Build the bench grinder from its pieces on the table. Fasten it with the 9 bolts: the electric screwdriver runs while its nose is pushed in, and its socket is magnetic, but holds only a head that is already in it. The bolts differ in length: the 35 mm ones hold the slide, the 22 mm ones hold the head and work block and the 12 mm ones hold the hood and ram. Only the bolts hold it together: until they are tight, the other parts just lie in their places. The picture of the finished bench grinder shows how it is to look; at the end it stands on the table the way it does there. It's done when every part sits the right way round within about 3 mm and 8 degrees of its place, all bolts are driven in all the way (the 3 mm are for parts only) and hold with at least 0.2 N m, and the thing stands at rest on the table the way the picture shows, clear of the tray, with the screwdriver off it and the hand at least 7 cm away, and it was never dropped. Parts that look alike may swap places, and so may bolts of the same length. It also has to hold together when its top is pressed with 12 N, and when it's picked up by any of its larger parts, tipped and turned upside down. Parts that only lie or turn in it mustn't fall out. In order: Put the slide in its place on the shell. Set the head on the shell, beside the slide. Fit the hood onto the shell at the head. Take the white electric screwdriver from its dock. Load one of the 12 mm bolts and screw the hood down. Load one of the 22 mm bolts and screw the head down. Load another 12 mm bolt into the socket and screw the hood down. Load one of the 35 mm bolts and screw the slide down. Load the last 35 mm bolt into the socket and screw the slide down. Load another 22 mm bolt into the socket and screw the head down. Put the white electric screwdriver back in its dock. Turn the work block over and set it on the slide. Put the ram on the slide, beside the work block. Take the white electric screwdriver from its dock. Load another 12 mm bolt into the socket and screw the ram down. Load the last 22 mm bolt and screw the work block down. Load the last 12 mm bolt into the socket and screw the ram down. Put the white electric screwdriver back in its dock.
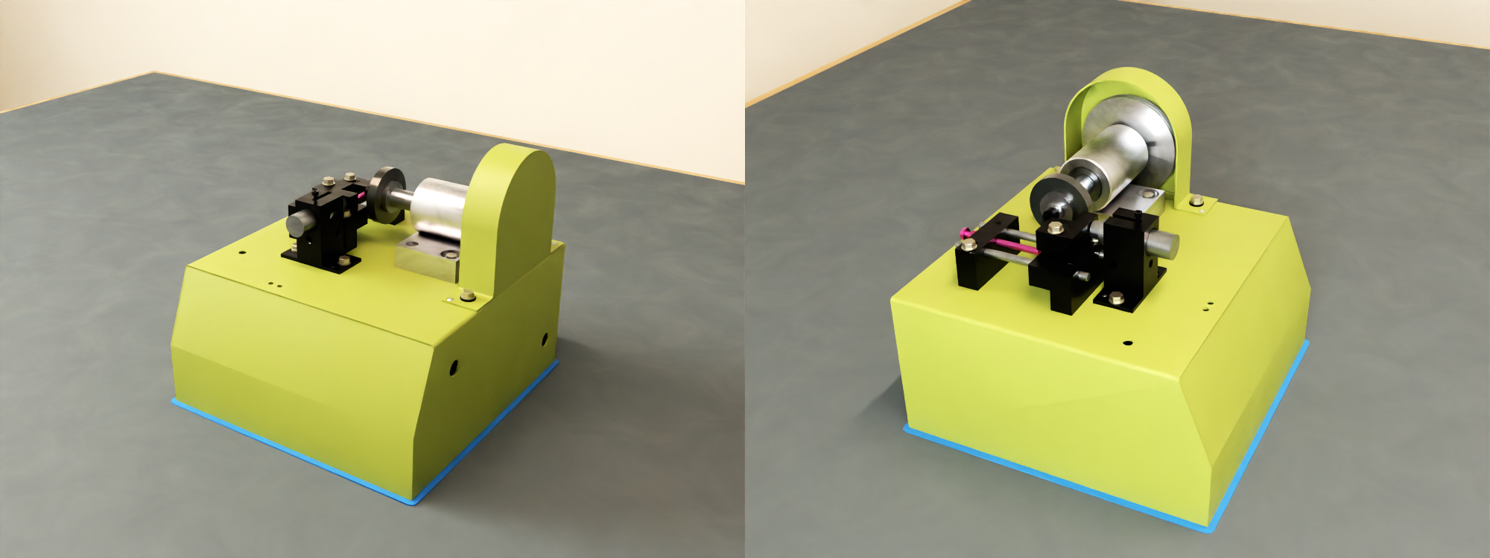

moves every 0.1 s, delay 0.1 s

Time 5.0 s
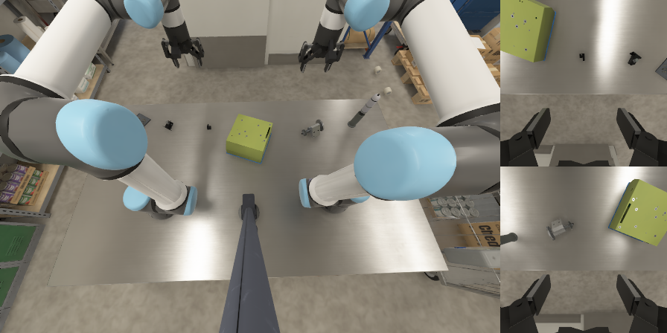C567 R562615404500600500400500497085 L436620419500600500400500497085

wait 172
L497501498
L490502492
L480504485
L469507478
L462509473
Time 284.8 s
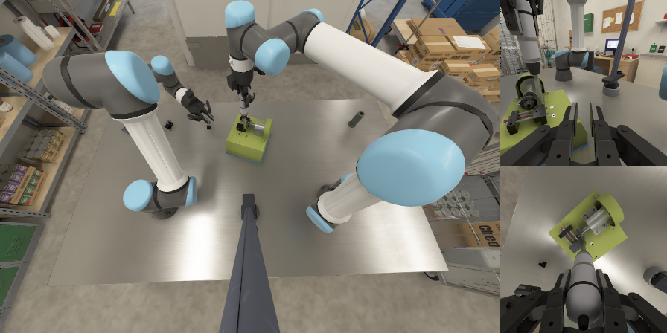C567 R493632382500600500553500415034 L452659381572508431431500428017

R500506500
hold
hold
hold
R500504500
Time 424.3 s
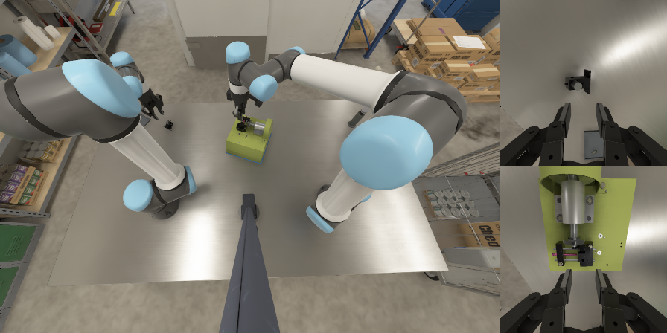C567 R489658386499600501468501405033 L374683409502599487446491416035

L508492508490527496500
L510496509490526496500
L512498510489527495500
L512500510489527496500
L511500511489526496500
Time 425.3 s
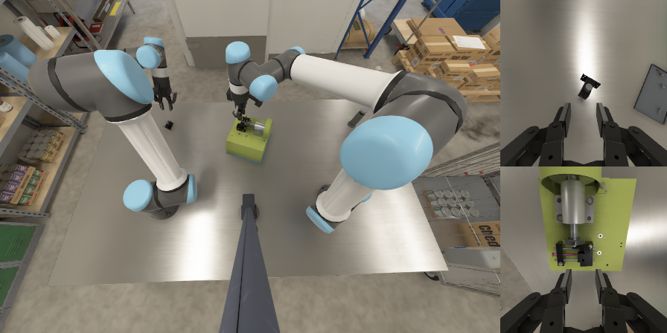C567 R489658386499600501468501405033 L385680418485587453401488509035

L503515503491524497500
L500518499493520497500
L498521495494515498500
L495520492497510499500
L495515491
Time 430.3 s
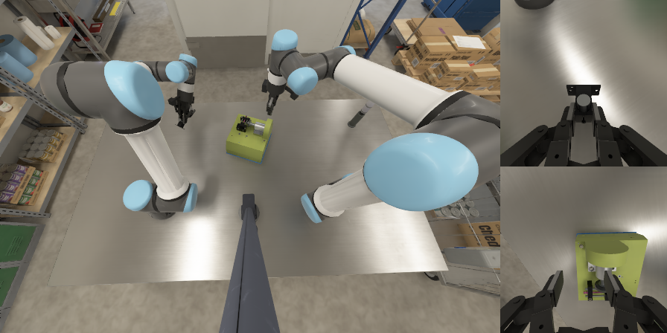C567 R527652392498600501464500407056 L410685400469581449414499551021

R551492508500501498500 L545487485510497494500
R552492508500502498500 L544487486513497493500
R552491508500502499500 L541488487515497493500
R551492508499502499500 L538488488516497492500
R551492508 L537489489516497492500
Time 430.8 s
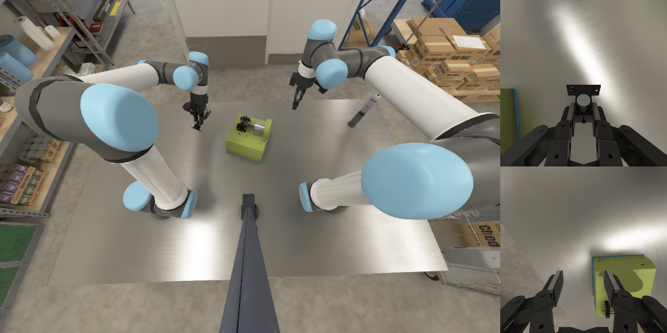C567 R555648396498600501462500408056 L434678392479592466412498548021

R550492508500501499500 L536489489516497492500
R550492508500502499500 L536488490516497492500
R551492509 L537488490517497492500
R552492509500501499500 L537488489517497492500
R552492508500502499500 L537488489517497492500
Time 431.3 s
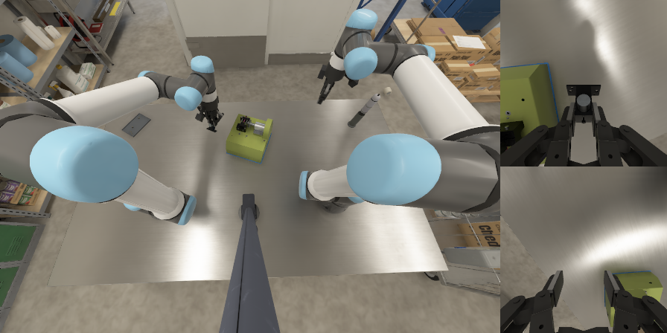C567 R583643400498600500459500409056 L454672386494600495409497542021

R552492508 L537488489516497492500
R551492509499501498500 L536488489516498492500
R550492509499502498500 L536488489516498493500
R551492508500502499500 L536489489516497493500
R551492507 L534491490515497493500
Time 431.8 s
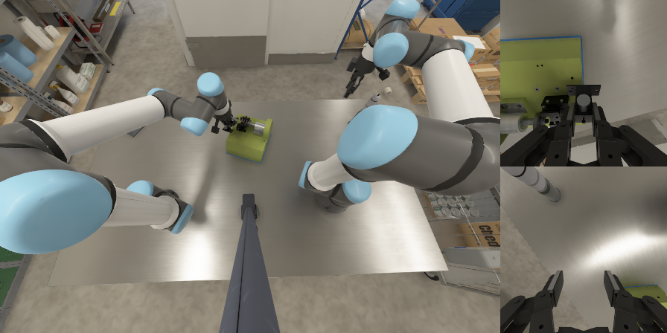C567 R611639404499600500456500410056 L474665379507597525407497536021

R551492508500501499500 L530496491513498493500
R551493509500502499500 L525503493511498494500
R550494508500502499500 L517509495508499496500
R548497508 L508512497505500498500
R541503507500501499500 L502512499
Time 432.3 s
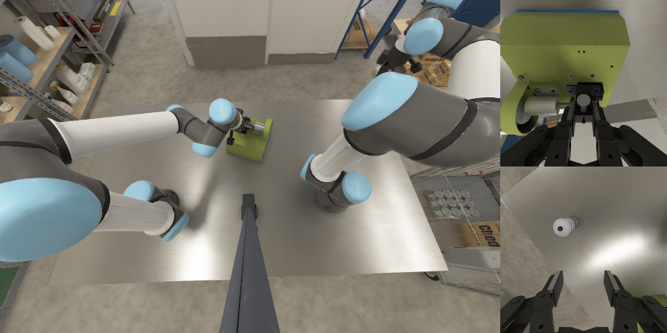C567 R642635409499600500454500411056 L489666375515587547405500532021

R532511505 L500507500
R520517503500501499500 L500502500
R509518501
R502514501
R499508500
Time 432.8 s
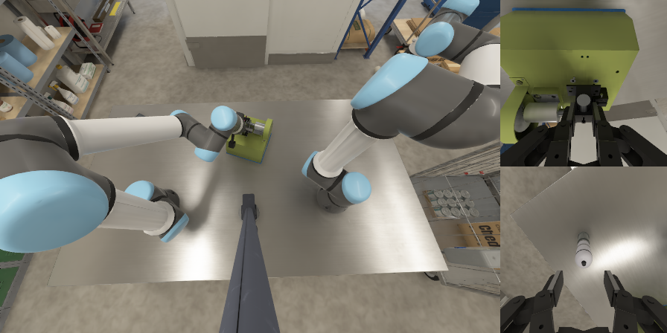C567 R654641411500600500452500412056 L490668375516587547405500532021

R499502500
R499500500500500500500
hold
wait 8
L500500500
L500502500
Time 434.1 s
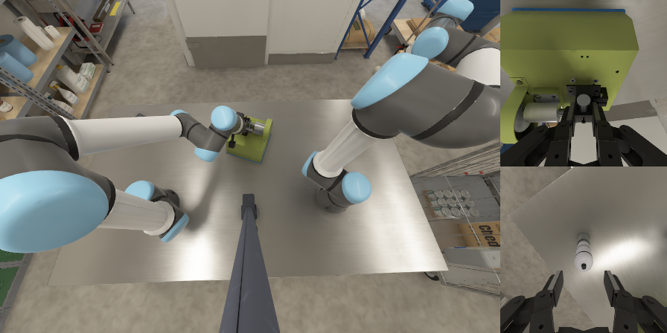C567 R654643411500600500452500412056 L490669375516587547405500532021

L500503500
L500504500
L499504500
L499504500
L500503501501501500500
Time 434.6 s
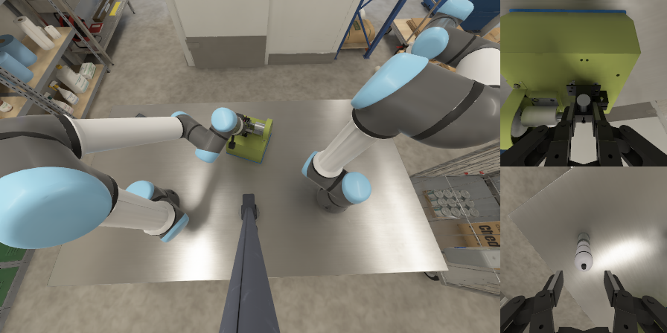C567 R654643411500600500452500412056 L489671375516587547405500532021

L500504501
L500504501
L501504501
L501503502
L500502501
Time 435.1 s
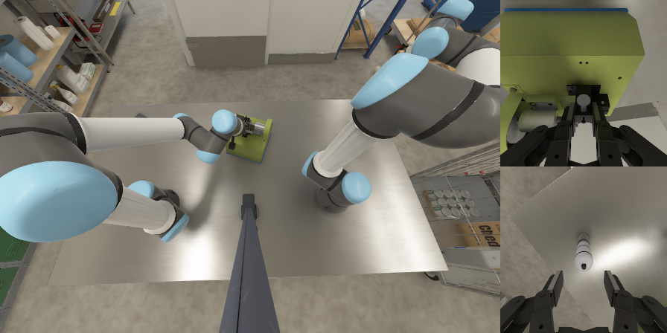C567 R654643411500600500452500412056 L490673376516586548406499533021

L500502500
L500502500
L500502500
L500502500
L500502500
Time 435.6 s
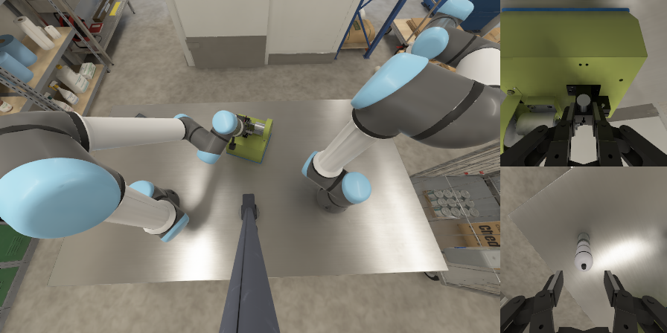C567 R654643411500600500452500412056 L490674376516586548406499533021

L500503500
hold
L500499500
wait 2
L500500500
hold
